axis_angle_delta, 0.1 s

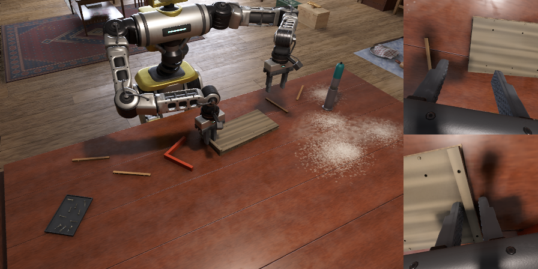R 385 11 33, 0 1 -100, 17 -99 -1, 22. L 360 319 179, 0 0 -100, 0 -100 0, 59. Base. Camera 1241 -427 880, -69 32 -65, 43 90 -1

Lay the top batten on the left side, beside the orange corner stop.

right position: 0.0 0.1 0.1; rotation: 0.29 -0.93 -0.23 0.1
base: 0.0 0.0 0.0
